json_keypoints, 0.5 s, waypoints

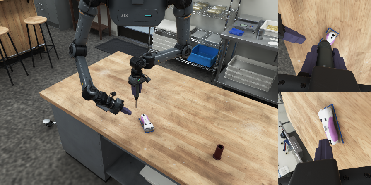R 273 -45 125, -4 82 -58, 3 -58 -82, 0. L 200 1 236, 0 0 -100, -62 79 0, 32. Base. Camera 1348 -16 1077, -81 2 -59, 1 100 2
{"right": {"points": [277.0, -143.2, 193.9, 272.4, -39.5, 132.9, 272.9, -51.0, 116.6]}, "left": {"points": [200.1, 0.4, 356.4, 184.4, 21.0, 236.4, 216.4, -19.7, 236.4]}, "base": [0.0, 0.0, 0.000]}

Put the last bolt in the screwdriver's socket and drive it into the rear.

{"right": {"points": [276.8, -143.0, 193.8, 272.3, -39.2, 132.9, 272.8, -50.7, 116.5]}, "left": {"points": [200.2, 0.6, 357.3, 187.4, 17.3, 237.3, 213.4, -15.8, 237.3]}, "base": [0.0, 0.0, -0.277]}
